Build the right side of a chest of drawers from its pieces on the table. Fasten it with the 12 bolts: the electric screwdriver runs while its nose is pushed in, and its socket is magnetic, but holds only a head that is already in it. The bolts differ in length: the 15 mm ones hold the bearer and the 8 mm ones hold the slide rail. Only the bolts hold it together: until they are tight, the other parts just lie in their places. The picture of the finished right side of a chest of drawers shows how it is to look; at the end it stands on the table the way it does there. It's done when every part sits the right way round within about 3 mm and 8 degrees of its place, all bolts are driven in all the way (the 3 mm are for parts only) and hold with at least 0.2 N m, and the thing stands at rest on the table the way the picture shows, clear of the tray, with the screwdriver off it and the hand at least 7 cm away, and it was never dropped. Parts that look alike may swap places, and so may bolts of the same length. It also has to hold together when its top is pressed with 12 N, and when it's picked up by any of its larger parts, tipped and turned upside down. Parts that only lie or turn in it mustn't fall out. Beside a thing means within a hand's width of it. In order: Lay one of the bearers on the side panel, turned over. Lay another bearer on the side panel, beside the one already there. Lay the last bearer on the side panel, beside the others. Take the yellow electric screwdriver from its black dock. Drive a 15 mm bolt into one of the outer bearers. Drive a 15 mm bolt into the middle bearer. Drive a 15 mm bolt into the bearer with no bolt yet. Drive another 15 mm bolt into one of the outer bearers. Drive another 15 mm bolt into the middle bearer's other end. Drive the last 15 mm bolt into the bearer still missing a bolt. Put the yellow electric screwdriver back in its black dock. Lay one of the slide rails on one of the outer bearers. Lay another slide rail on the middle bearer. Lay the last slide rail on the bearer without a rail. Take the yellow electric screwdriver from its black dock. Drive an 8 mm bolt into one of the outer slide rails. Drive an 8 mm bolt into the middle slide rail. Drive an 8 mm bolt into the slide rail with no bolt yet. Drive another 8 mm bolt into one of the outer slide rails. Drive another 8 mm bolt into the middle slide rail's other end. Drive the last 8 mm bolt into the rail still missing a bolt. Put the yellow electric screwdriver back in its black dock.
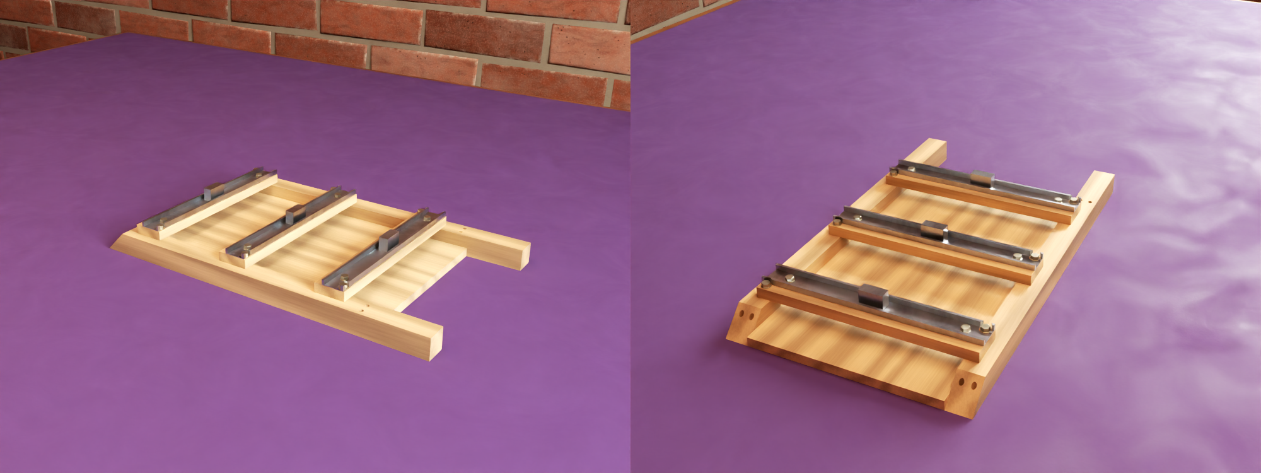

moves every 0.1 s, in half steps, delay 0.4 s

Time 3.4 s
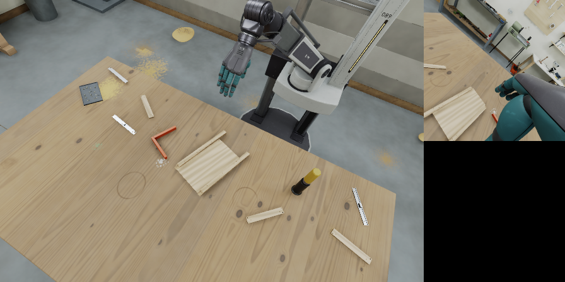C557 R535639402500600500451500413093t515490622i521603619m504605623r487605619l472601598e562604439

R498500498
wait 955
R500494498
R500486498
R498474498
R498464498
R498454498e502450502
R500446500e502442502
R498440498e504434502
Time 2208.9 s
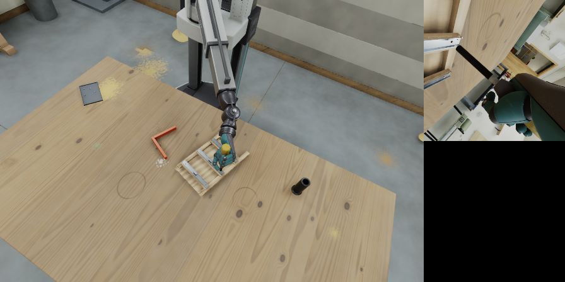C557 R519697349427512432568520430000t536564602i519531574m506529574r491526568l480527568e531674425

hold
hold
hold
Ri500499492
Rr500502487
Rm499500500
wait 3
Ri501499492m501500500
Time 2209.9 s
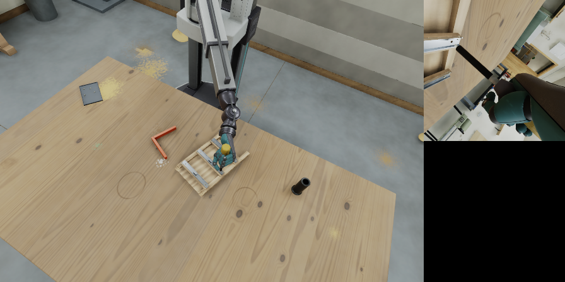C557 R519697349427512432568520430000t536564602i519531573m505529574r492526568l480527568e531674425

hold
hold
Rl503500485
hold
hold
hold
Rm500500499
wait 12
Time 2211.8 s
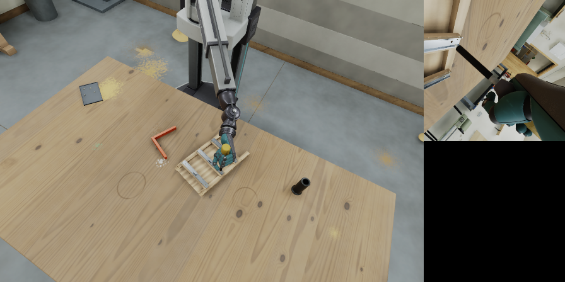C557 R519697349427512432568520430000t536564602i519531573m506529574r492526568l480527568e531674425

Ri502499492
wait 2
Ri501499492
Rm499500499
Rr501502488
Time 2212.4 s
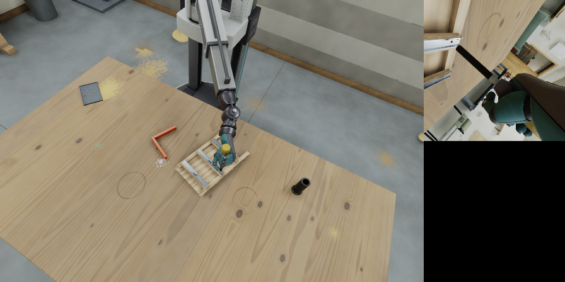C557 R519697349427512432568520430000t536564602i519531574m505529574r492526568l480527568e531674425

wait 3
Rm501500499r500501488l503501485
hold
hold
Rr499501488
hold
Ri500499492
hold
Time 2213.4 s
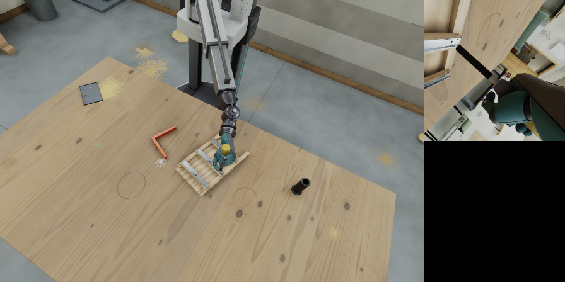C557 R519697349427512432568520430000t536564602i519531574m506529574r492526568l480528568e531674425

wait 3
Rm500499500l502500484
hold
Ri501499492
hold
Rm500500499r500502488
hold
Rl503500484
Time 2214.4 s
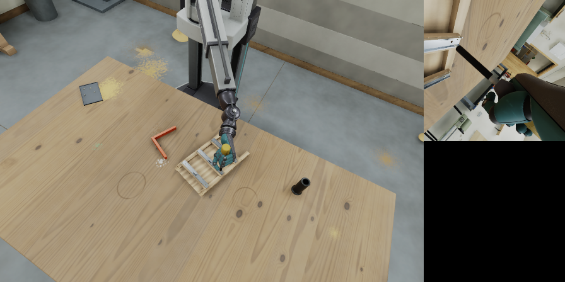C557 R519697349427512432568520430000t536564602i519531573m506528574r491526568l479527568e531674425

Rm500501499
hold
Rr501501488
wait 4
Rr500501488
Rm499500500l503500483
